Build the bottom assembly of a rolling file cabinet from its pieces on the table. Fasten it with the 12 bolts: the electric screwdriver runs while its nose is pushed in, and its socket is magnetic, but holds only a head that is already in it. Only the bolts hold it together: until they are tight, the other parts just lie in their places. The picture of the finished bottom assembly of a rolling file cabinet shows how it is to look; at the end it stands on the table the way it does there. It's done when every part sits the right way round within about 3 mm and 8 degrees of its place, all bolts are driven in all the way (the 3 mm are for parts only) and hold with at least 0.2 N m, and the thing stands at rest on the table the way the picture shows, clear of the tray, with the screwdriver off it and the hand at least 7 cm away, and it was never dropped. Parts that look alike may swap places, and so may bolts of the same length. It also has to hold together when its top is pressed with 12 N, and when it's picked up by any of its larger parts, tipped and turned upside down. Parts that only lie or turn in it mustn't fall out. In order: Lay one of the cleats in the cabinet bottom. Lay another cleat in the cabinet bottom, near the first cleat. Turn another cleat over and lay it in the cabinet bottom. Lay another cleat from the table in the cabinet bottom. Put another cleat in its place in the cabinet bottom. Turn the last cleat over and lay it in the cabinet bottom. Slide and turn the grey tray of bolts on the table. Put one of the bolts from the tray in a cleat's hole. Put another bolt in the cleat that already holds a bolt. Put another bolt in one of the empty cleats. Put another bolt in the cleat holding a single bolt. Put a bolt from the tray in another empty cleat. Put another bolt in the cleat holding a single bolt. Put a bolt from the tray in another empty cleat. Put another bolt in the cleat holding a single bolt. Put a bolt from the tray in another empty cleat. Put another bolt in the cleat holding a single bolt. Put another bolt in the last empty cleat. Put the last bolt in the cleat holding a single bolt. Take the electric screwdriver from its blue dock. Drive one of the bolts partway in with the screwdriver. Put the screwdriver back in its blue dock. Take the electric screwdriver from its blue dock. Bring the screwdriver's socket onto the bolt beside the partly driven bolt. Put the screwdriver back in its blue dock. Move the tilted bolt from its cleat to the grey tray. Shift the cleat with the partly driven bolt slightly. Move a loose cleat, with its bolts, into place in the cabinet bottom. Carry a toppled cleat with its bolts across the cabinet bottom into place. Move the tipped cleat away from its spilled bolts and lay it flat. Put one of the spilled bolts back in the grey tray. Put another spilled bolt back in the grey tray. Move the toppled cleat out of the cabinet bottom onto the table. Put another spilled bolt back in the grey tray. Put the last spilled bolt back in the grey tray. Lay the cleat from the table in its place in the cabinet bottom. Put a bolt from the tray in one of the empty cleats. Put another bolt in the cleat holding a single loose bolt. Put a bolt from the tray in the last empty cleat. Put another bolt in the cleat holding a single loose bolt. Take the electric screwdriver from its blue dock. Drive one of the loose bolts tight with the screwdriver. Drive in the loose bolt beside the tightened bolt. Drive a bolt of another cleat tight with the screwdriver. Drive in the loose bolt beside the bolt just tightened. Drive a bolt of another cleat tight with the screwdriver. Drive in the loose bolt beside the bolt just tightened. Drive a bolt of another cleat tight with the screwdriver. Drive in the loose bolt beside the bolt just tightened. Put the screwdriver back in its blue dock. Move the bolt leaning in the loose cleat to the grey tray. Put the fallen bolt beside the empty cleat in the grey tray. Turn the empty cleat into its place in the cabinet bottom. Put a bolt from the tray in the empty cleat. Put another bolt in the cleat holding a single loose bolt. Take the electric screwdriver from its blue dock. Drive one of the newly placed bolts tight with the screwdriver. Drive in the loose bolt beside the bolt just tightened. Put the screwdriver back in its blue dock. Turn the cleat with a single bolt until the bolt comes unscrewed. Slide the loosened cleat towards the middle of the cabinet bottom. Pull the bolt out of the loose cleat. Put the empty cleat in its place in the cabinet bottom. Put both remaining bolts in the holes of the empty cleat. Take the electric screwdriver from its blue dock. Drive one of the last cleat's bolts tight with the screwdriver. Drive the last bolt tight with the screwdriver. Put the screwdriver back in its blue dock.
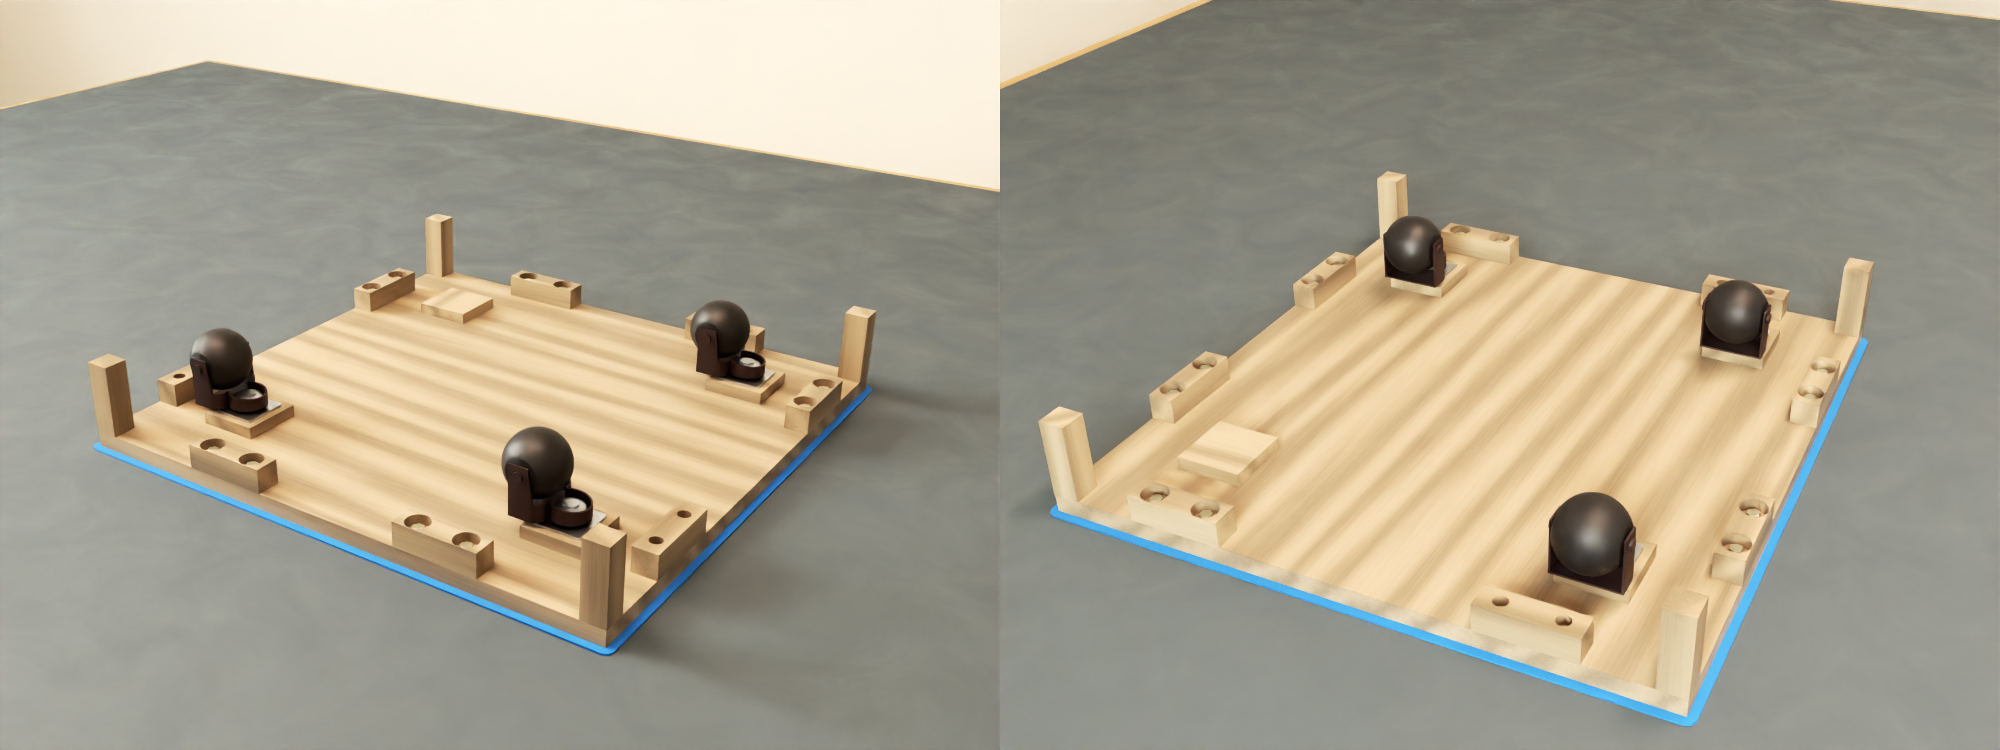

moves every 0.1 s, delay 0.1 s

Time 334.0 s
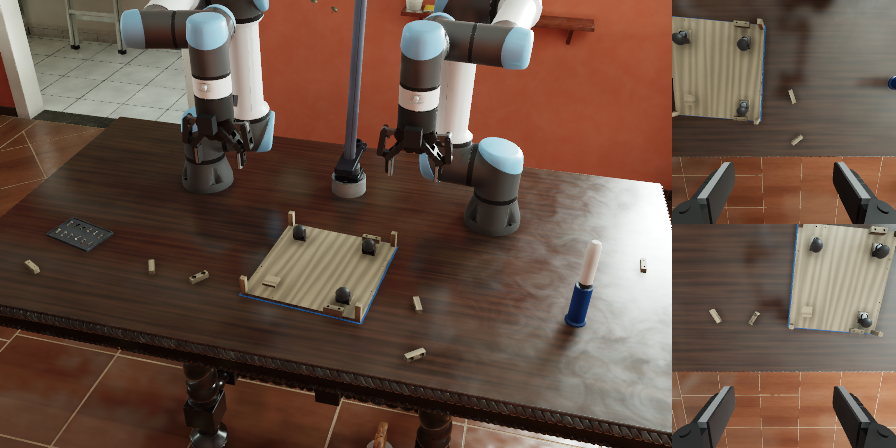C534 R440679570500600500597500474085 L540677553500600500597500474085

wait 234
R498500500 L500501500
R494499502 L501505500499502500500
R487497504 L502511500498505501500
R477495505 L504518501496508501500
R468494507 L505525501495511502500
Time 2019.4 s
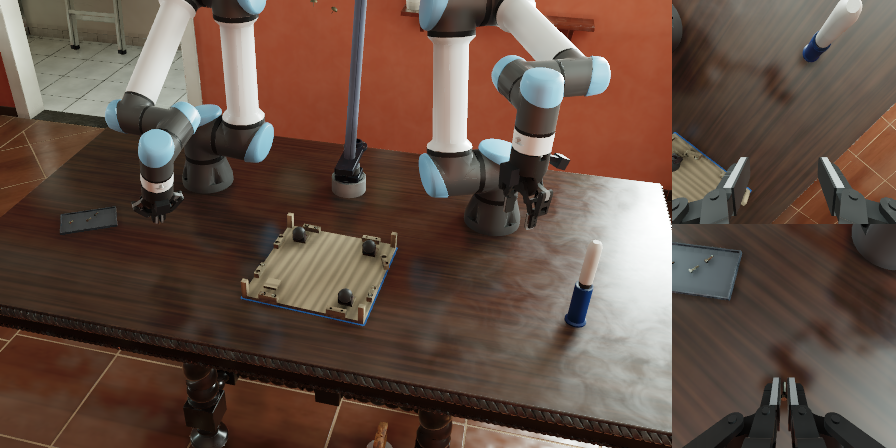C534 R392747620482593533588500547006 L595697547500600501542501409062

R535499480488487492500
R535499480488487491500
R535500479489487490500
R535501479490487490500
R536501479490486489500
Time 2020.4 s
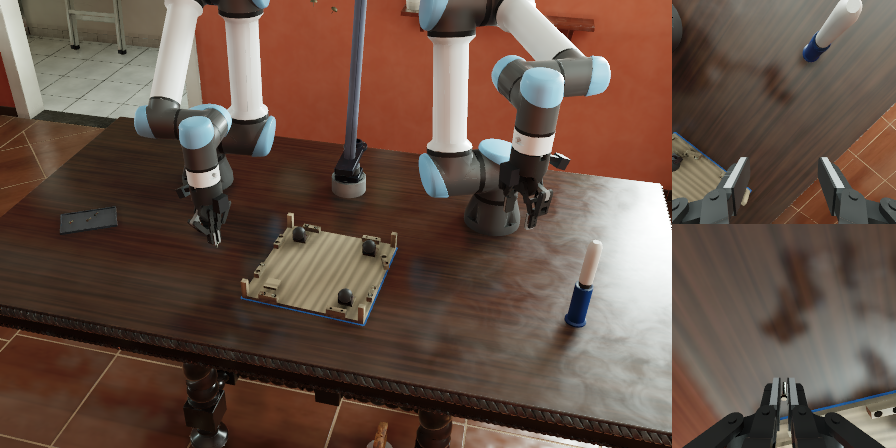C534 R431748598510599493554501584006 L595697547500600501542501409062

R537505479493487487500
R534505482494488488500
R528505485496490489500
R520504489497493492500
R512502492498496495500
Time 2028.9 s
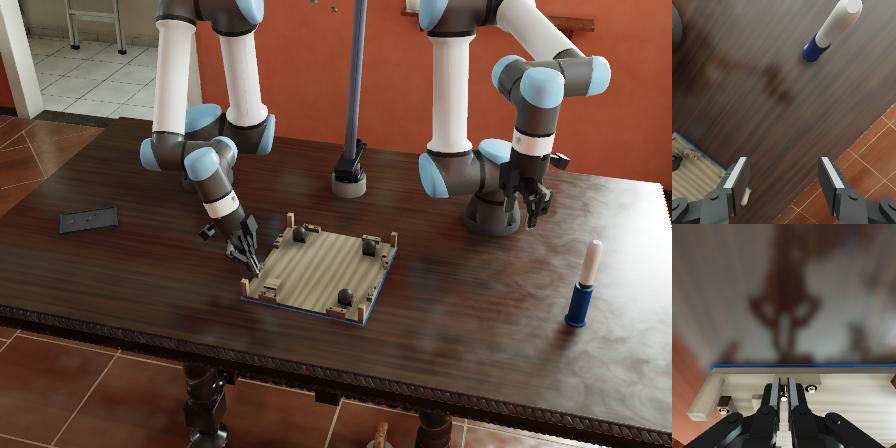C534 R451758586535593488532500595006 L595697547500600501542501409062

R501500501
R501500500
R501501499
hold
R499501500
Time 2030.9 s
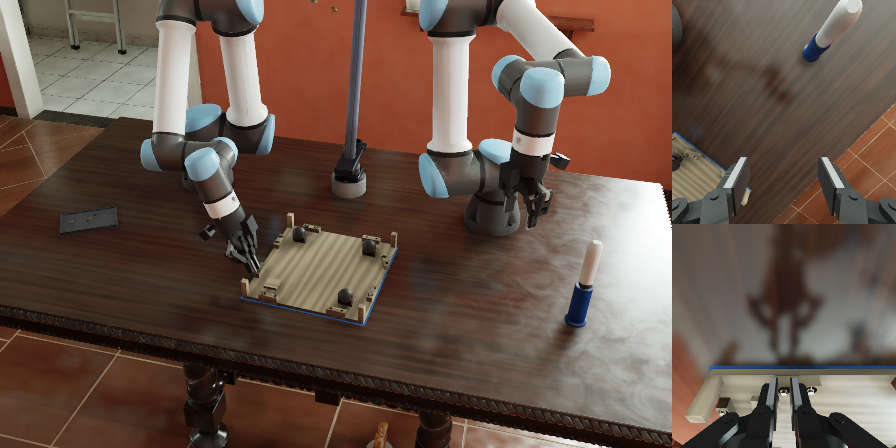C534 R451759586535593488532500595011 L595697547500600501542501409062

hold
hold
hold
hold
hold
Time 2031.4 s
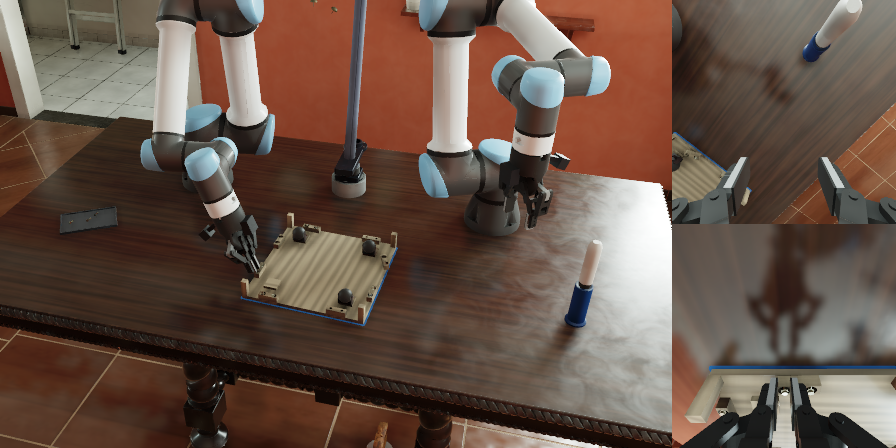C534 R451759586535593488532500595011 L595697547500600501542501409062

hold
hold
hold
hold
hold
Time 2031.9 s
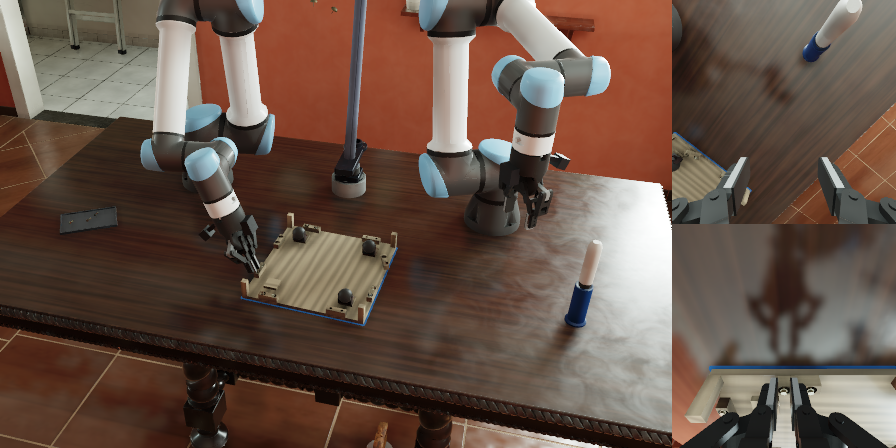C534 R451759586535593488532500595011 L595697547500600501542501409062

hold
hold
hold
hold
hold
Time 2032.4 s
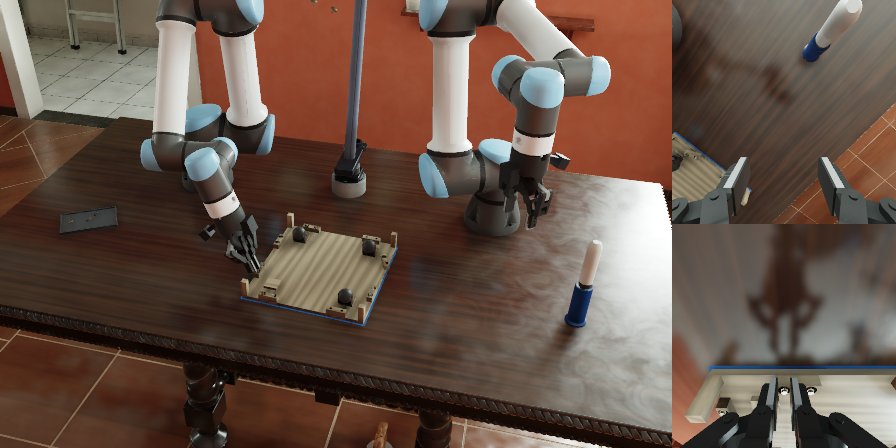C534 R451759586535593488532500595011 L595697547500600501542501409062

hold
hold
hold
hold
hold
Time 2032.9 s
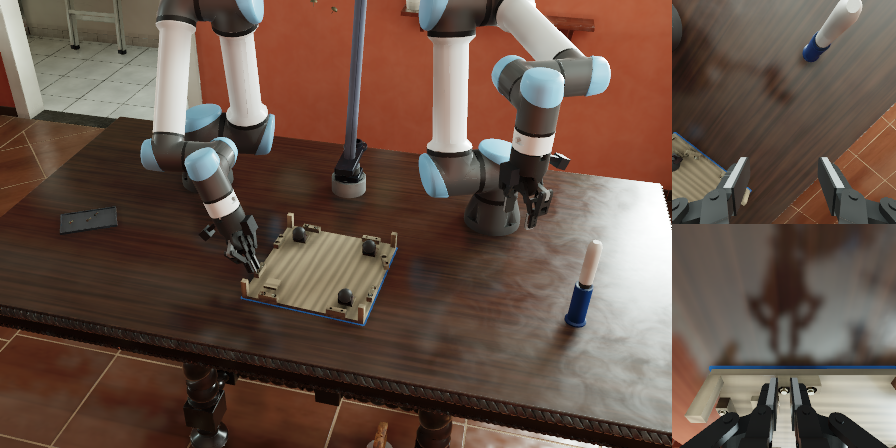C534 R451759586535593488532500595011 L595697547500600501542501409062

hold
hold
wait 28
R500499500
R500497500
R499494500
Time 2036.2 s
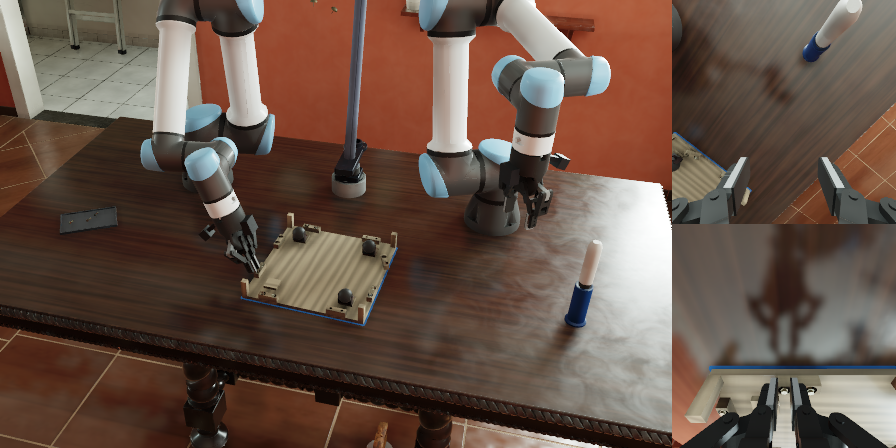C534 R451758586535593488532500595011 L595697547500600501542501409062

R498487501501502501500
R496480502501504503500
R491475503502506506500
R485473505504508509515
R476476510505511511500
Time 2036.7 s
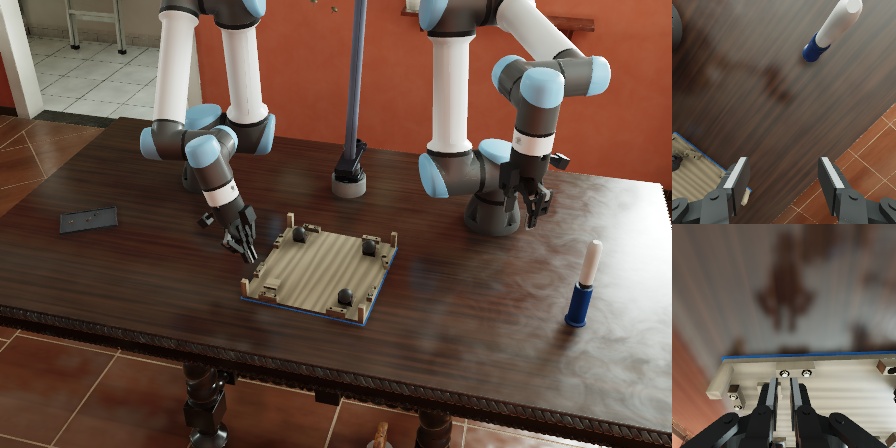C534 R448749587529595487539500592011 L595697547500600501542501409062

R467483514506513512500
R459491517507513512500
R454496519508513512500
R453500520509514512500
R453501521510514512500
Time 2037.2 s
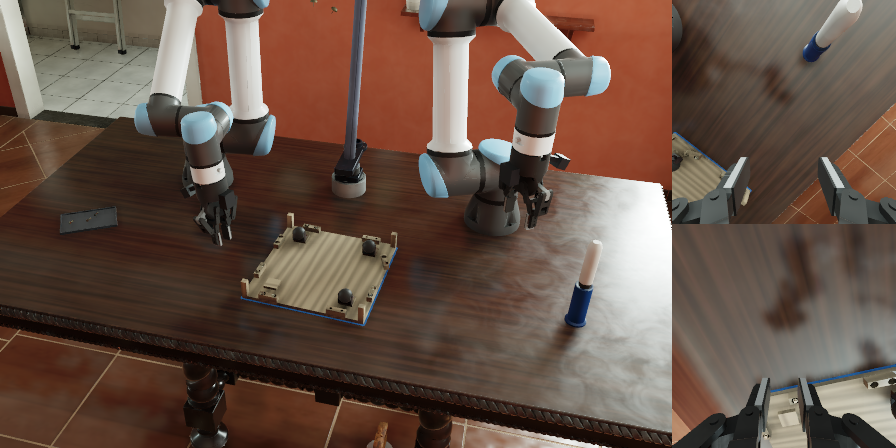C534 R428742596506600495559500580026 L595697547500600501542501409062

R453501522510514512500
R454500522510513511500
R454500523511513510500
R455500522512513510500
R453499522512514510500
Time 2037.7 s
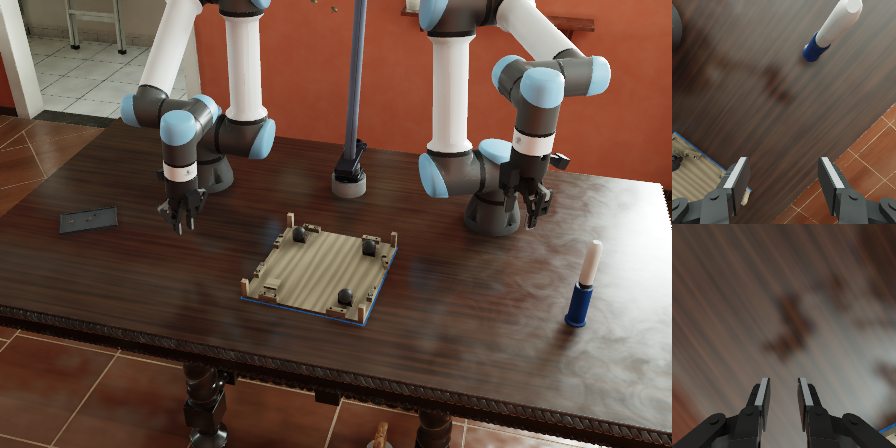C534 R403742608489599513578500563026 L595697547500600501542501409062

R453499522512514509500
R453500522513514508500
R454501523514513507500
R454501522514513507500
R453501522514513506500
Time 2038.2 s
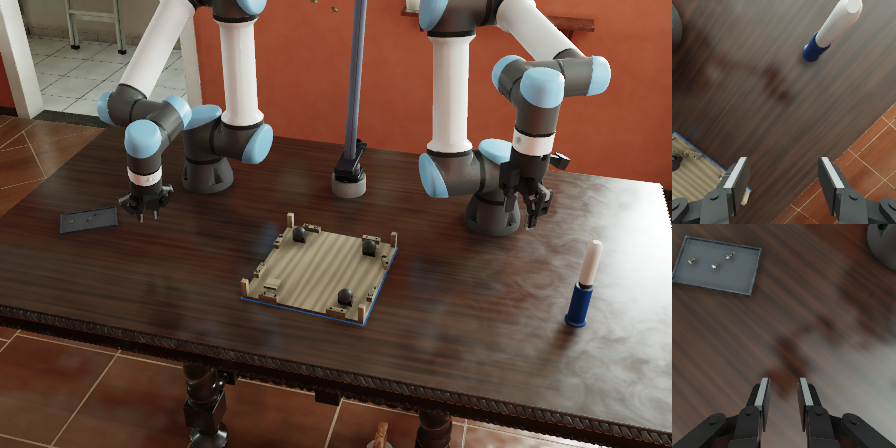C534 R378742620483591539591500541026 L595697547500600501542501409062

R453500522514514505500
R455500523514514505500
R454500522514513504500
R454501521514513503500
R456503520515513503500
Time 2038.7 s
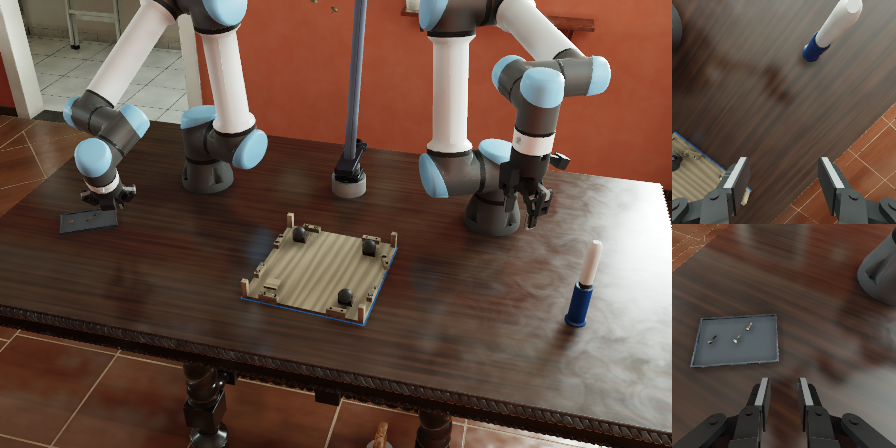C534 R354742632490577563599500517026 L595697547500600501542501409062

R460506519515513502500
R467514516515513501500
R474522513514513500500
R483527509513511499500
R489528506511509499500
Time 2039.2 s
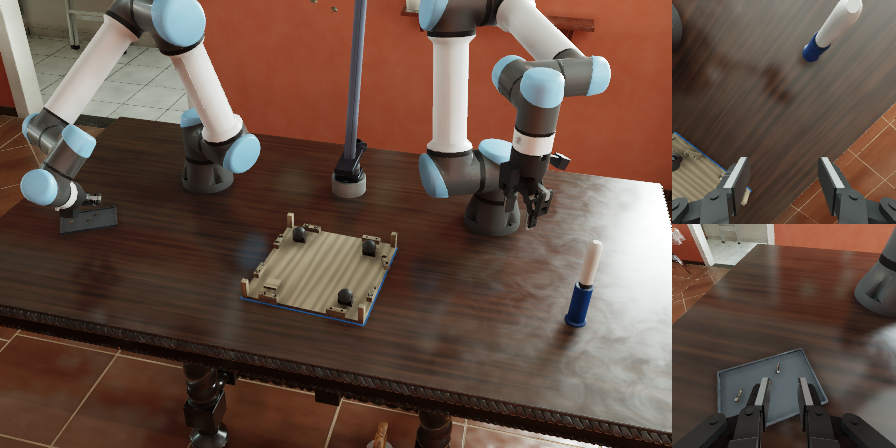C534 R336749641507559581600500492026 L595697547500600501542501409062

R495523503507506500500
R498515501504504500500
R500507500502502500500
hold
hold
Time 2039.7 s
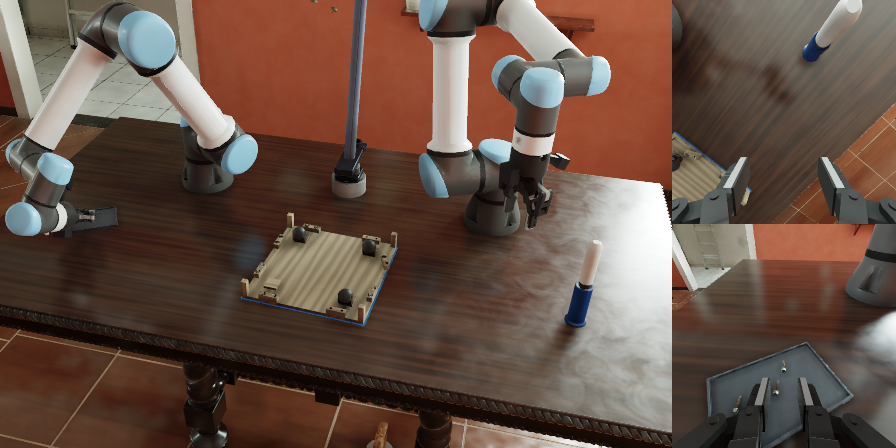C534 R334757642515550585599500483026 L595697547500600501542501409062

hold
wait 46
R500500501500500500485
R500501503
R501502507
R503503513
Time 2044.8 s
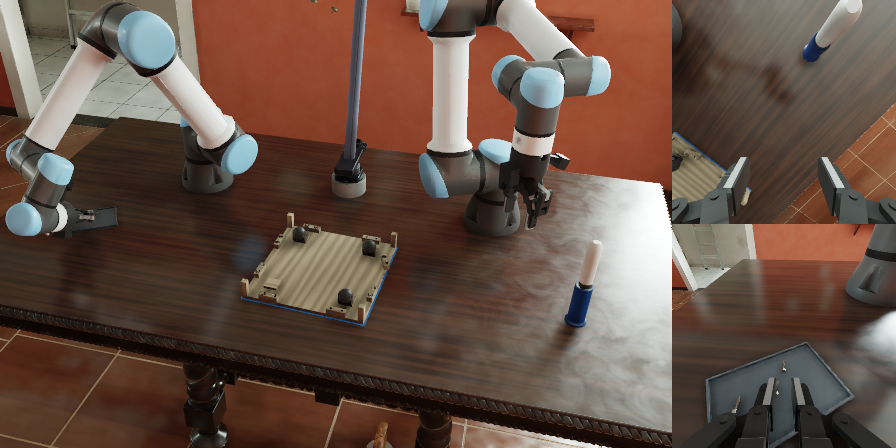C534 R334758643514550585599500483011 L595697547500600501542501409062

R504504518500501500500
R503505518
R502506517
R501507511
R501507506
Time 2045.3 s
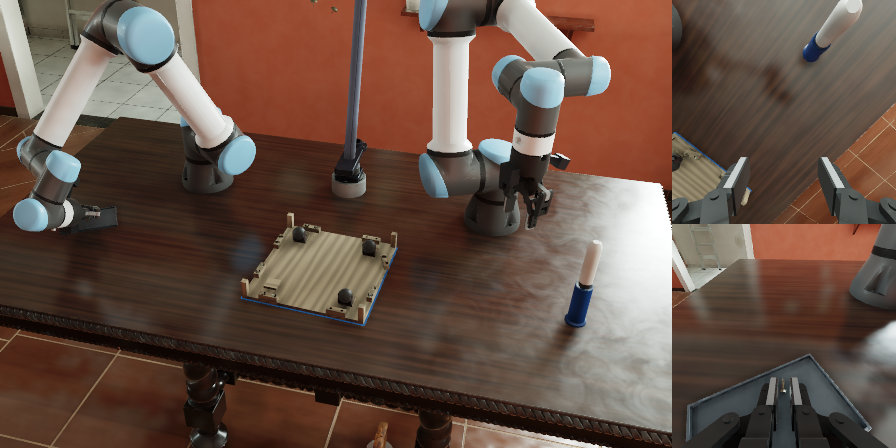C534 R335760652516550585598500482011 L595697547500600501542501409062

R500505502
R500503501
R500502500
hold
hold
